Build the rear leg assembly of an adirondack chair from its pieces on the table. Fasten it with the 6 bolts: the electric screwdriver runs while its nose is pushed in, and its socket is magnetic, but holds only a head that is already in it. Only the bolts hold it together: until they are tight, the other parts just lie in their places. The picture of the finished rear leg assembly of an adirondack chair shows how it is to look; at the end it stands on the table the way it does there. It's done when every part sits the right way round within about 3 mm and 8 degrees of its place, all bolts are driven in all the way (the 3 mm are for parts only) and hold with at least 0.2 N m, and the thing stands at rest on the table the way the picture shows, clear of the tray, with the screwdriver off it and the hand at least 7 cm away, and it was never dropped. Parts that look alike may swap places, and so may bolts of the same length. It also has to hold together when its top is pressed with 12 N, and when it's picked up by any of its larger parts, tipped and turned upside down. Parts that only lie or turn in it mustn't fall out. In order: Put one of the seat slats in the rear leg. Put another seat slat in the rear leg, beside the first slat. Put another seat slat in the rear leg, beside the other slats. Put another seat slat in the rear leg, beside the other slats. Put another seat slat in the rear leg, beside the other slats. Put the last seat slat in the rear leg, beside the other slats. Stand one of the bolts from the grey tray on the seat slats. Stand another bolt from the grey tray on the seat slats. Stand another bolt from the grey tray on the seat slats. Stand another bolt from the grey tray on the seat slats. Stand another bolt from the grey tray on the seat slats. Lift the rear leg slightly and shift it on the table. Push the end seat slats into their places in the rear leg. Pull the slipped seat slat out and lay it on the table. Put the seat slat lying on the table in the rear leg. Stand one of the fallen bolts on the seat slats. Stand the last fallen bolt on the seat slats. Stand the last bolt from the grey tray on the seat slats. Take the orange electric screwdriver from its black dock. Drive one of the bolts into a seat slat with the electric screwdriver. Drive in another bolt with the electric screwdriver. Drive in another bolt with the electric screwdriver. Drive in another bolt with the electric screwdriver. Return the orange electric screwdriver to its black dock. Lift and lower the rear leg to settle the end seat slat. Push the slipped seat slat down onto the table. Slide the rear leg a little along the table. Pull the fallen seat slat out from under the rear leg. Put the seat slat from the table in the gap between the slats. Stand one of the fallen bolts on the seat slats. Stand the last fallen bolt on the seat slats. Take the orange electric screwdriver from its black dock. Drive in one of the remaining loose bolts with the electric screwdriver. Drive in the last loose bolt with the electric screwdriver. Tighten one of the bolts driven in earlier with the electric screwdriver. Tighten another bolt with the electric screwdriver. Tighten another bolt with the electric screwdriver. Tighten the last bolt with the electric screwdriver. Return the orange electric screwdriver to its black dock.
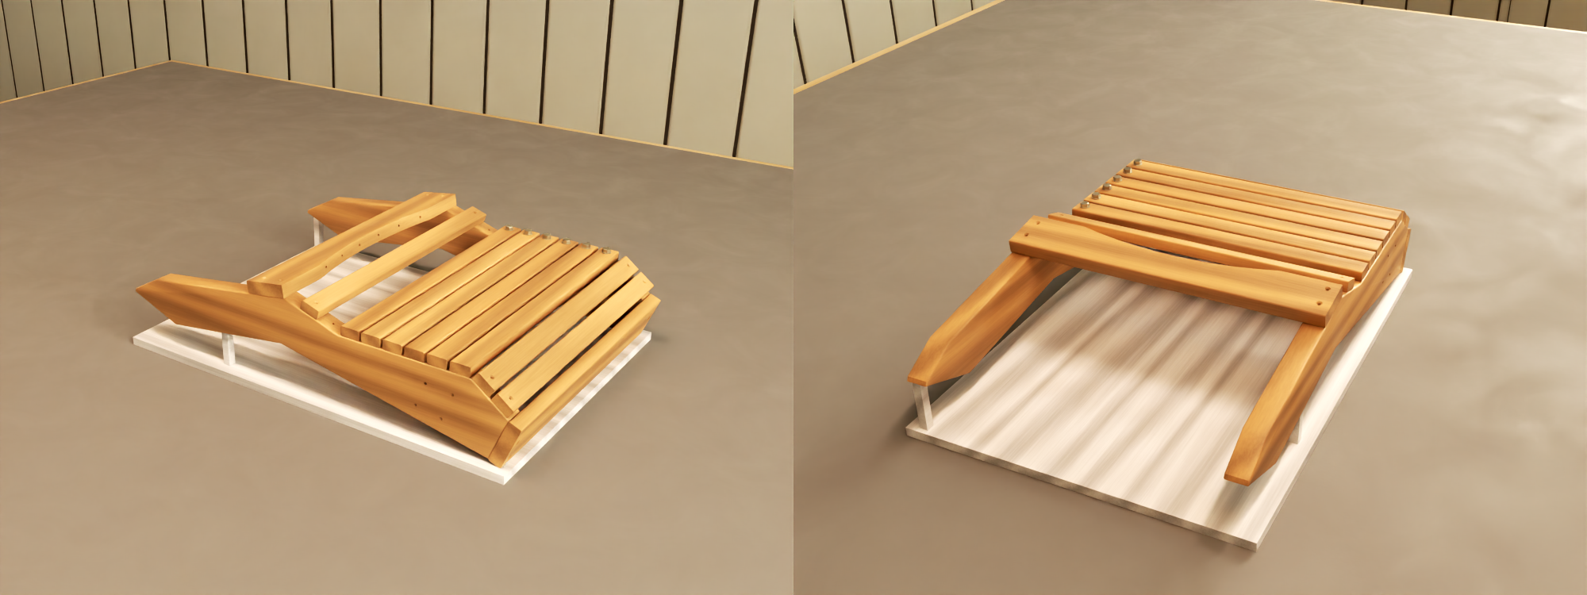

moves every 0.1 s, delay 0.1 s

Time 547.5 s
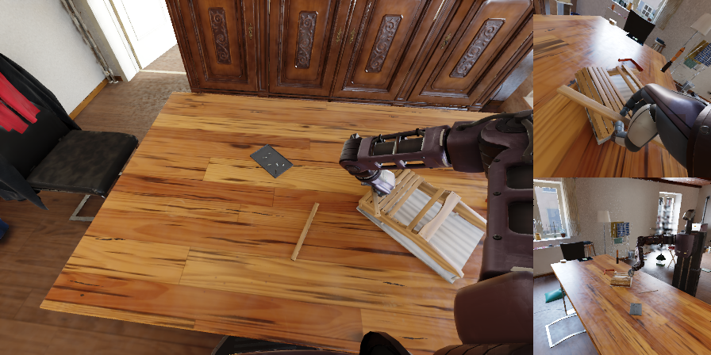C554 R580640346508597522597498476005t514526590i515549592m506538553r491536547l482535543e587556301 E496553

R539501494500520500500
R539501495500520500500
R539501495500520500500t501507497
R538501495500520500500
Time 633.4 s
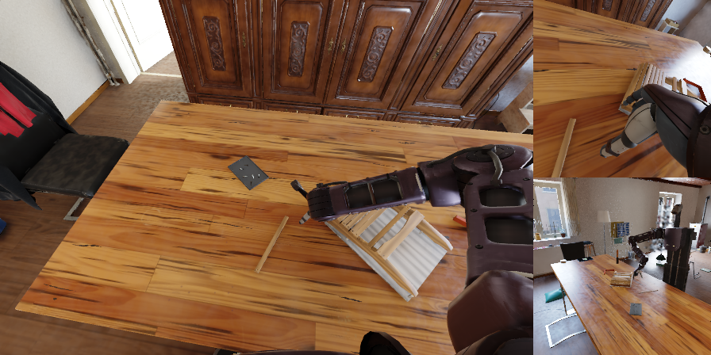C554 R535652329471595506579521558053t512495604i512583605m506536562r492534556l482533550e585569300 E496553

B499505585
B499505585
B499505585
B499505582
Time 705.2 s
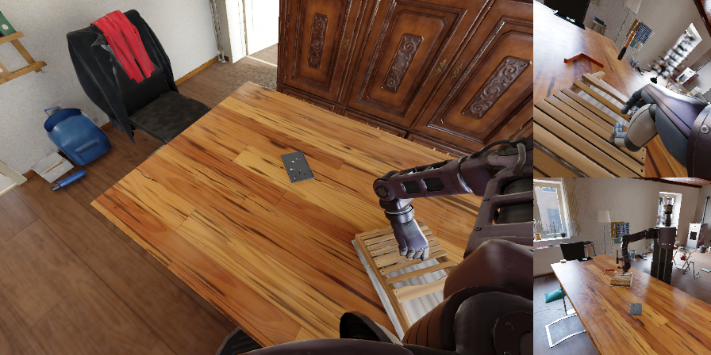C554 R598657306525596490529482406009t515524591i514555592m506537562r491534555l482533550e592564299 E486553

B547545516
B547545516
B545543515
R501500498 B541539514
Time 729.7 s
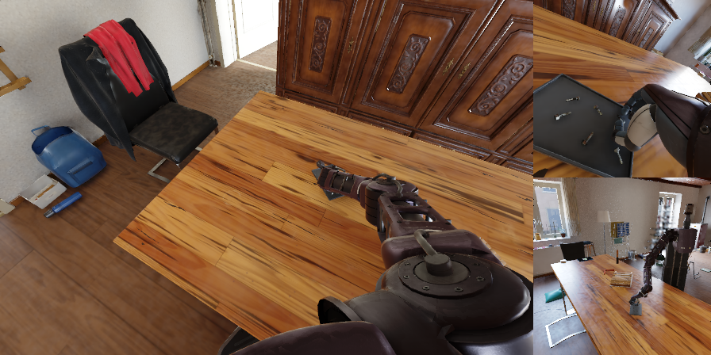C554 R572684372503597523597492524005t515527590i515552591m505537562r491534555l482533550e562599307 E476553

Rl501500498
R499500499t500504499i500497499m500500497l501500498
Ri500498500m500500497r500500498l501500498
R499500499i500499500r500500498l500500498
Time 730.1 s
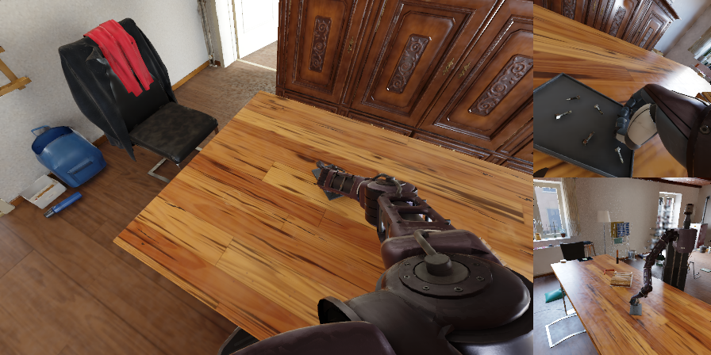C554 R572684372503597523597492524000t515532588i516547590m505537559r491534552l482533548e562599306 E476553

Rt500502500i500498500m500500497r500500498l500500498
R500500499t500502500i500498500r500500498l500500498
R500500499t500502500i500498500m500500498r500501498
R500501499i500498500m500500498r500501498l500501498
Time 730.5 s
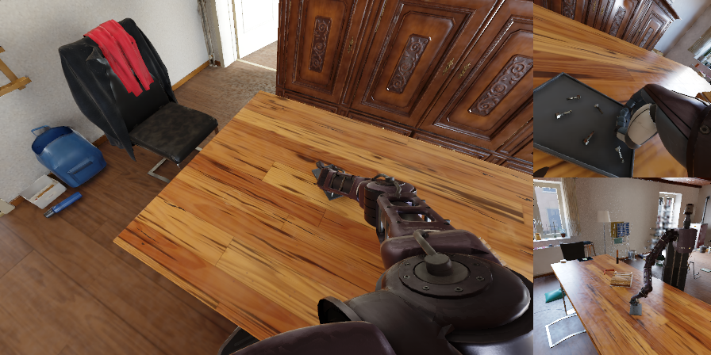C554 R572684372503597523597492524000t515534588i516545590m505537556r491534550l482533545e561599307 E476553

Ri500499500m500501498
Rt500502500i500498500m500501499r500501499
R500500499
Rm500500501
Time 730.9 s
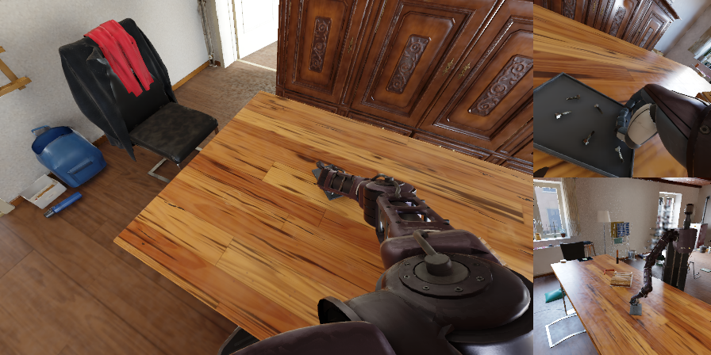C554 R572684372502597523597492524000t515534589i516545590m505538554r491535548l482534544e561599307 E476553

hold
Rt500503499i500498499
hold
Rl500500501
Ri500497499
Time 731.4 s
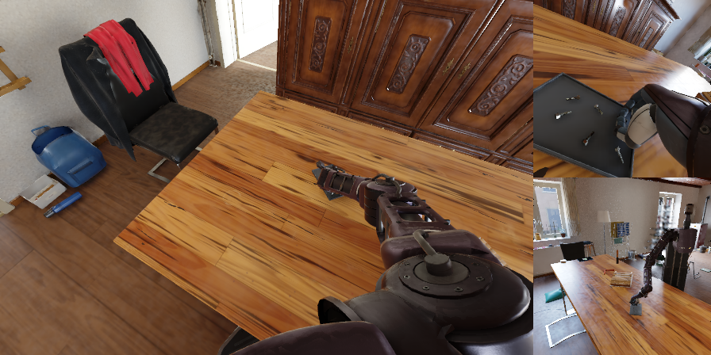C554 R572684372502597523597492524000t515534589i516545590m505537554r492535548l482534544e562599307 E476553

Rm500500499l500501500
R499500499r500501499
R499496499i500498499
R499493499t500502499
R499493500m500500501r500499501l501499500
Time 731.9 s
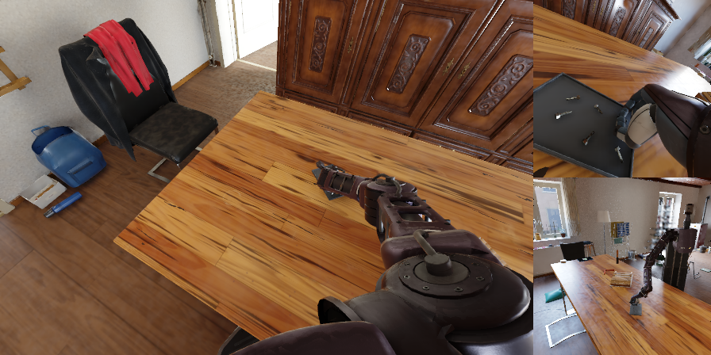C554 R572684372502597523597492524000t515534589i516545591m505537554r492536548l482535544e562599307 E476553

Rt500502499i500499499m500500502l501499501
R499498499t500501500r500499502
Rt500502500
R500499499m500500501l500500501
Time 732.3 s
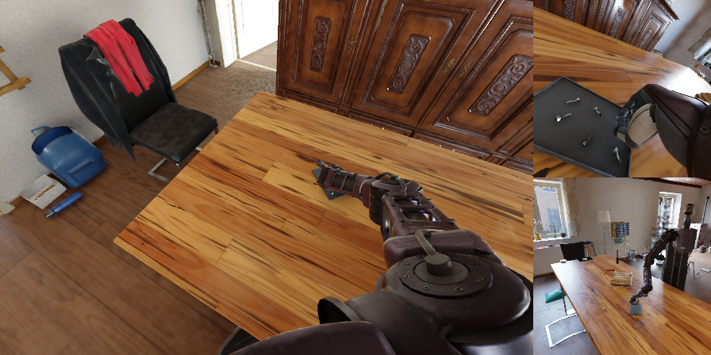C554 R571682372503597523597492524000t515534589i516545591m505537555r492535549l482534544e563598307 E476553

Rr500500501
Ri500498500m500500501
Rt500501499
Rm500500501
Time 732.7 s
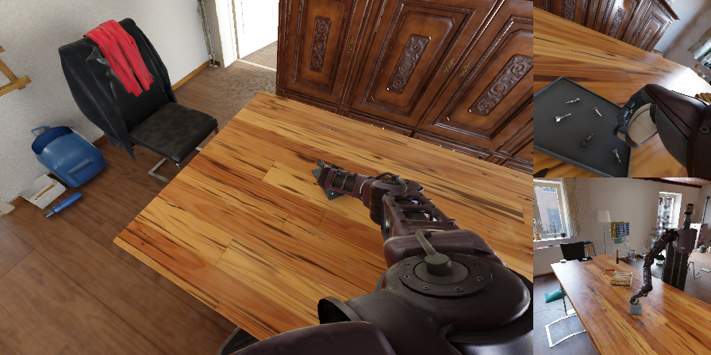C554 R572682372503597523597492524000t515534590i516546591m505537556r492535550l482534545e564598306 E476553

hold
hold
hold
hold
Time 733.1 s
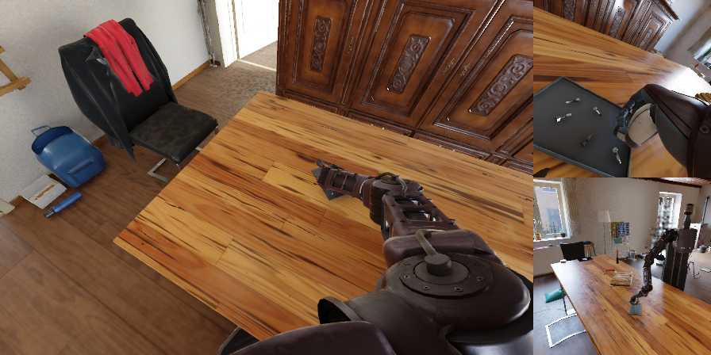C554 R572682372503597523597492524000t515534590i516545591m505537557r492535550l482534545e564598306 E476553

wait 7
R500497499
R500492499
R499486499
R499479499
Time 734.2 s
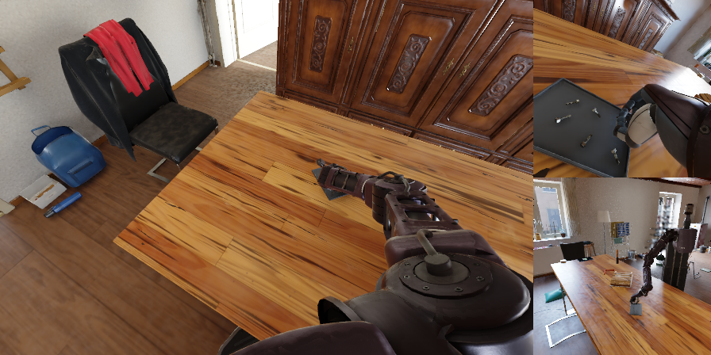C554 R572680372503597523597492524000t515534590i516545591m505537557r492535550l482534545e565597306 E476553

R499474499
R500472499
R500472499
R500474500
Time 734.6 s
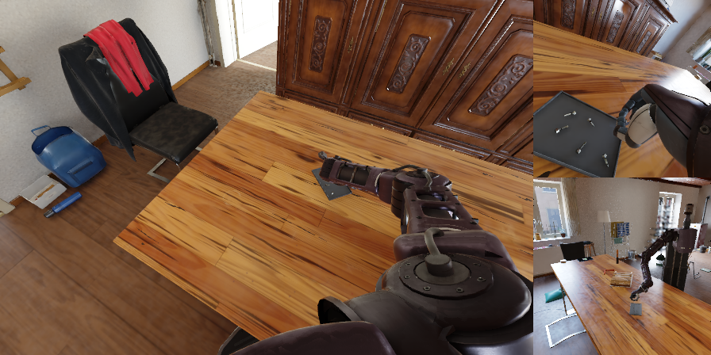C554 R571671372503597523597492524000t515534590i516545591m505537557r492535550l482534545e572592306 E476553

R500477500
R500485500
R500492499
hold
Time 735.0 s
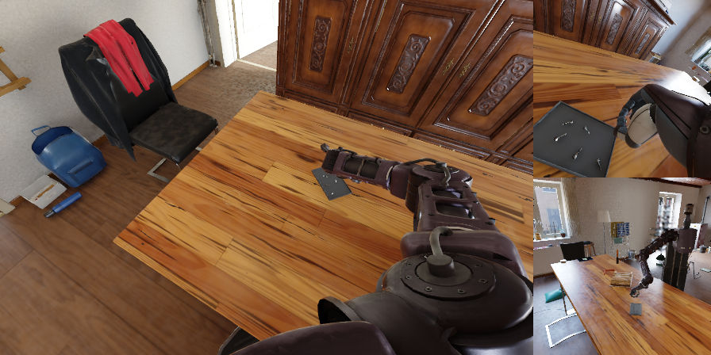C554 R572663372503597523597492524000t515534590i516545591m505537557r492535550l482534545e577588306 E476553

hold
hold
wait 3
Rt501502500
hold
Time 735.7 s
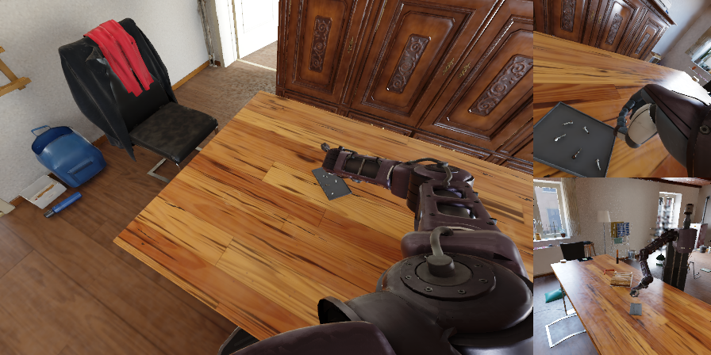C554 R572663372503597523597492524000t515534590i516545591m505537557r492535550l482534545e577587306 E476553

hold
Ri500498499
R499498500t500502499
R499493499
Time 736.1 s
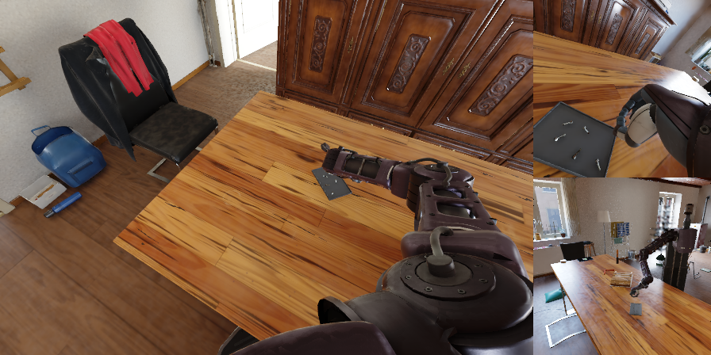C554 R572663372503597523597492524000t515534590i516545592m505537557r492535550l482534545e577587306 E476553

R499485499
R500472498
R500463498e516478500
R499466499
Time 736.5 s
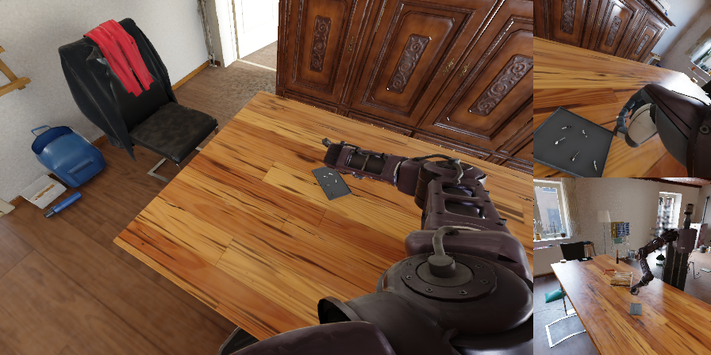C554 R572656372503597523597492524000t515534590i516545592m505537557r492535550l482534545e580584306 E476553

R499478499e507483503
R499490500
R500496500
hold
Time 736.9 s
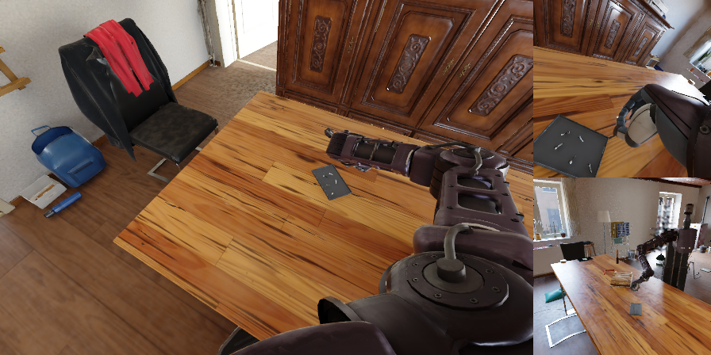C554 R572648372503597523597492524000t515534590i516545592m505537557r492535550l482534545e584578306 E476553

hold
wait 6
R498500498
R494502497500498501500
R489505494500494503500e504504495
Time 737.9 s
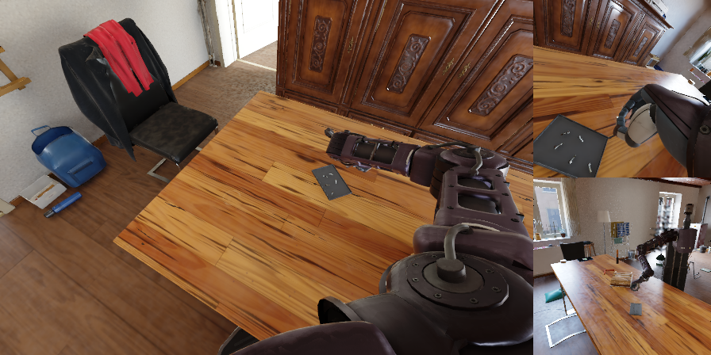C554 R571648371502597523597492524000t515534590i516545592m505537557r492535550l482534545e584578306 E476553

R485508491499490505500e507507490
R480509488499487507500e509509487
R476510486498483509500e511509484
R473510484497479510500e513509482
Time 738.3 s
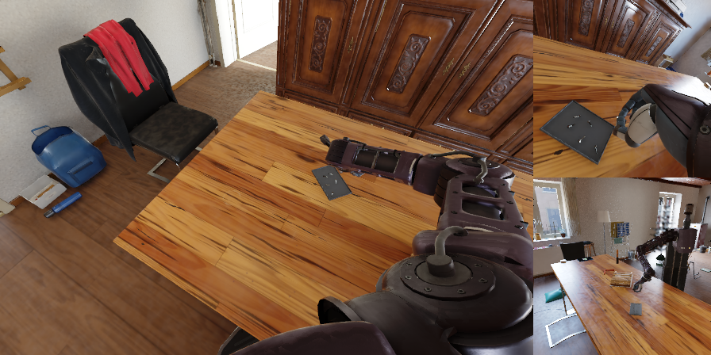C554 R565651368492597521593499537000t515534590i516545592m505537557r492535550l482534545e586580303 E476553

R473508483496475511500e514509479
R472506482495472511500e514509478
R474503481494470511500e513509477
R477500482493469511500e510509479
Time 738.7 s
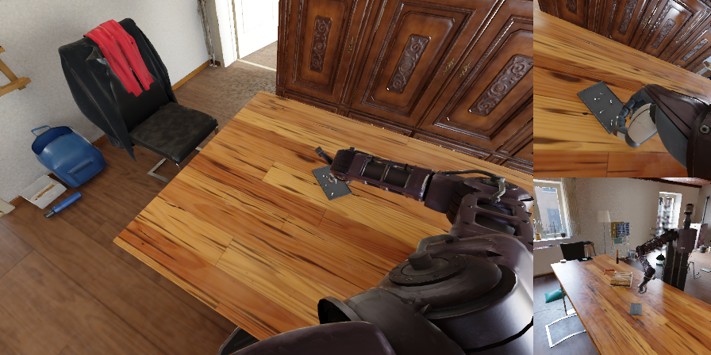C554 R554654361473596509574514566000t515534590i516545591m505537557r492535550l482534545e591584296 E476553

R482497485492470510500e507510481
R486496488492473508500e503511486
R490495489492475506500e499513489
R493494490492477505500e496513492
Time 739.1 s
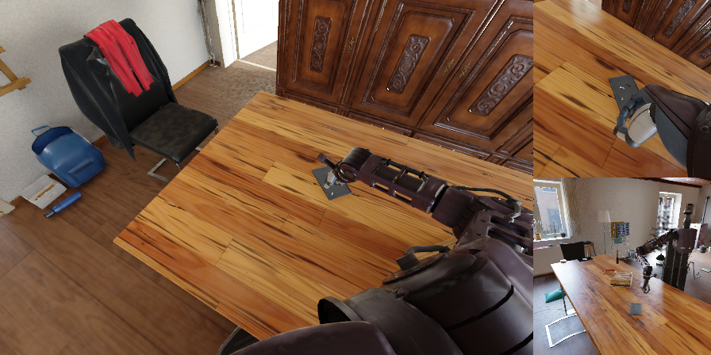C554 R548653354462592486541530586000t515534590i516545591m505537557r492535550l482534545e593588289 E476553

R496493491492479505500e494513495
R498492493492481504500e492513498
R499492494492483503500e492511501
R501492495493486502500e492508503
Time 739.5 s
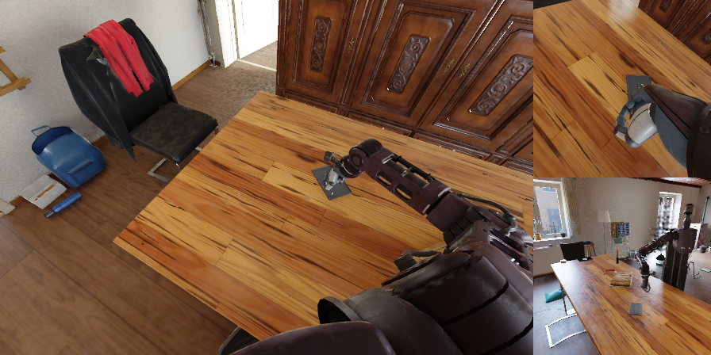C554 R547650351463587466515541590000t515534590i516545591m505537557r492535550l482534545e591593286 E476553

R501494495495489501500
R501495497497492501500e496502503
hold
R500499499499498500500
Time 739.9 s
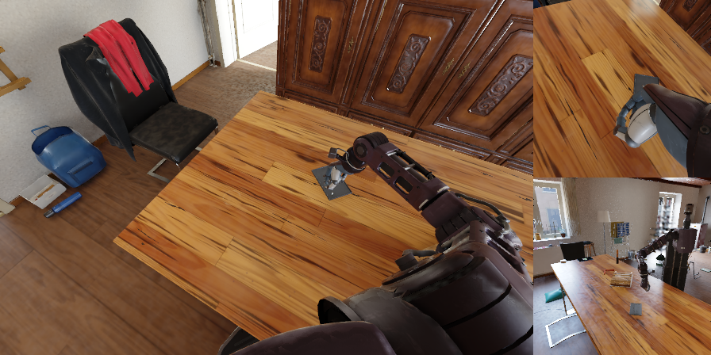C554 R548648349467584456501547588000t515534590i516545591m505537557r492535550l482534545e589595287 E476553

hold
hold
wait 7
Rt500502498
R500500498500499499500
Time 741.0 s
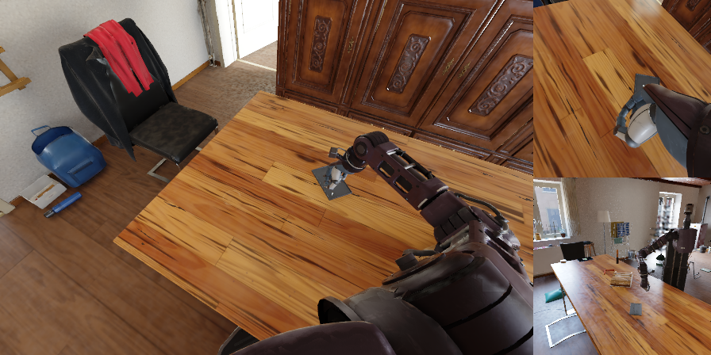C554 R548648349467583455501547588000t515534590i516545591m505537557r492535550l482534545e589595288 E476553

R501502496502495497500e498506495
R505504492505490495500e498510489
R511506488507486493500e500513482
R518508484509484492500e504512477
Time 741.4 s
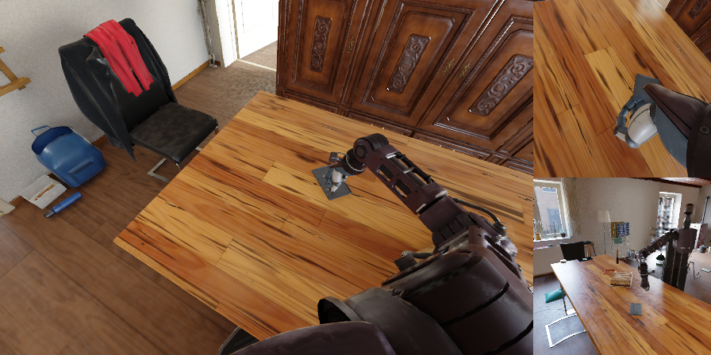C554 R550649347475586456495544590000t515534590i516545591m505537557r492535550l482534545e589597286 E476553

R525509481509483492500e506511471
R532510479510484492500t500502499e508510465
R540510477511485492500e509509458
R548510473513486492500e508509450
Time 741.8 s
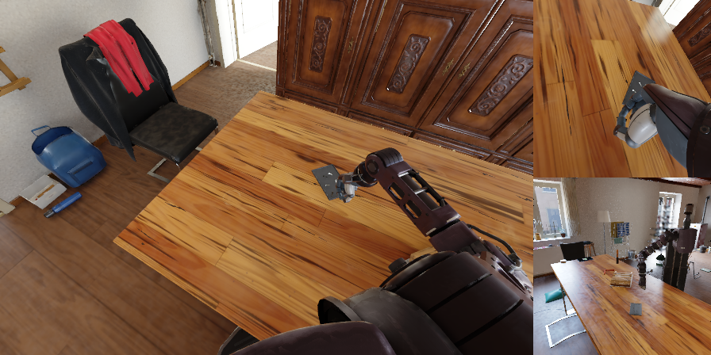C554 R561653340493593465479533592000t515534590i516545591m505537557r492535550l482534545e591601275 E476553

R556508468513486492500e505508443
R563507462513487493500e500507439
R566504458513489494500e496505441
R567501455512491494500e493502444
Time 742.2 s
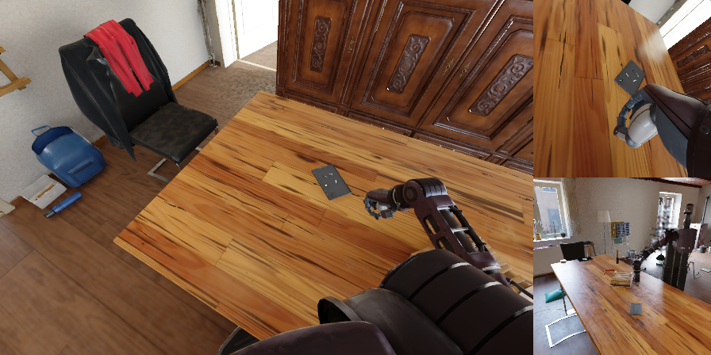C554 R584656328507598482465519592000t514534590i516545591m505537557r492535550l482534545e593604254 E476553

R564497455511493495500e492500453
R561494455510495496500e492498461
R557491456509496496500e494496468
R552489457508496497500
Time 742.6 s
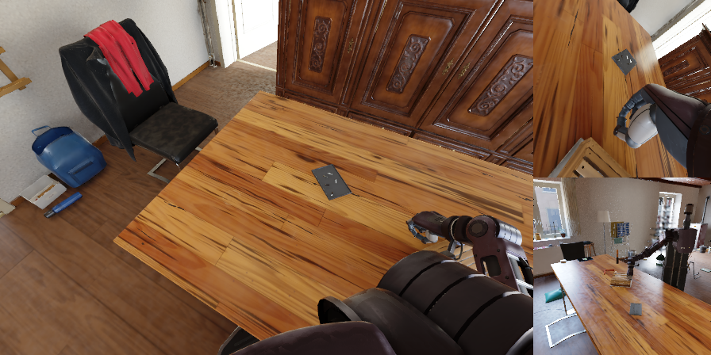C554 R610655311513599498458507590000t514534590i516545591m505537557r492535550l482534545e590605234 E476553

R545487460507497497500e499492480
R538487465506498498500t501502499
R529488471504498498500
R520490481503499498500
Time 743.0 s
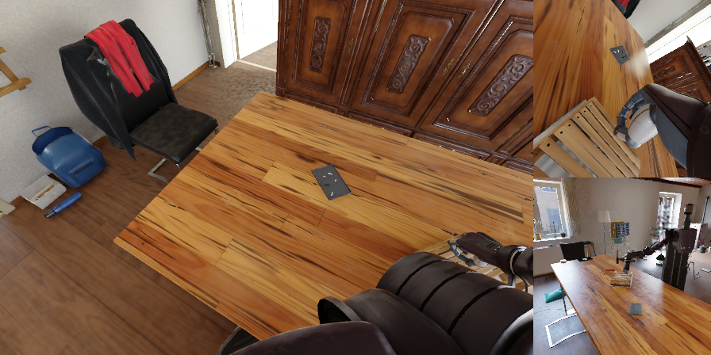C554 R628650297516598508454500589000t515534590i516545591m505537557r492535550l482534545e589602225 E476553

R510494490
hold
hold
hold
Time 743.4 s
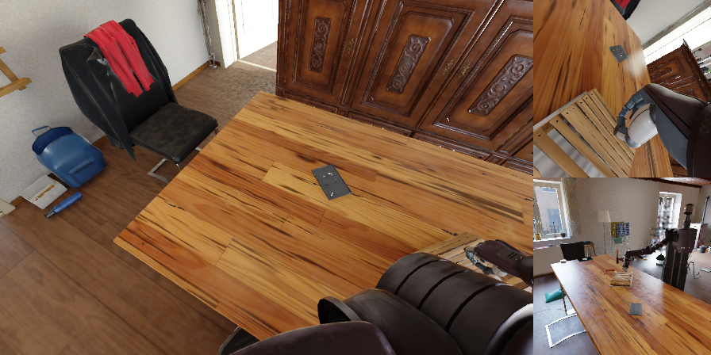C554 R632648293517598510454499589000t515534590i516545591m505537557r492535550l482534545e590600223 E476553

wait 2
R498502500
R498505500
R498515501
R498525501
